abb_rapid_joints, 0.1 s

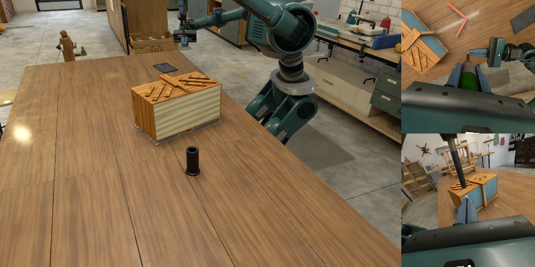R joints 55 59 -65 111 -31 38 -78, 431 -69 1000, 9 99 -13, 100 -9 0, 2. L joints 121 0 -88 65 -62 104 50, 434 -59 1152, 0 0 -100, -34 -94 0, 31. Torso joints 346. Base. Camera 505 1301 1373, -9 -84 -53, -99 11 0
T_ROB_R: MoveAbsJ [55.2,59.2,-64.9,111.5,-31.5,37.7,-78.4], vmax, fine, tool0;
T_ROB_R: g_MoveTo 1.6;
T_ROB_L: MoveAbsJ [120.7,-0.5,-88.0,65.3,-62.3,103.6,49.7], vmax, fine, tool0;
T_ROB_L: g_MoveTo 31.1;
Set_torso [345.7];
Set_base [0.0,0.0,0.0];

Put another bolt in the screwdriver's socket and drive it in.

T_ROB_R: g_MoveTo 0.0;
T_ROB_L: MoveAbsJ [120.6,-0.5,-88.1,65.5,-62.3,103.7,49.9], vmax, fine, tool0;
T_ROB_L: g_MoveTo 1.5;
